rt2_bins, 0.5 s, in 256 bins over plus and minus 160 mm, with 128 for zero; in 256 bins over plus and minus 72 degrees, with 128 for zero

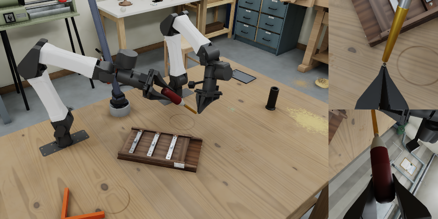R 318 61 232, 72 64 -26, -39 69 61, 35. L 333 210 99, 26 -34 -90, -97 -10 -24, 2. Camera 1027 -464 782, -67 47 -58, 59 81 -2

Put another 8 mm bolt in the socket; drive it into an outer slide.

0 128 128 128 128 128 128 153 129 122 130 128 128 128 255
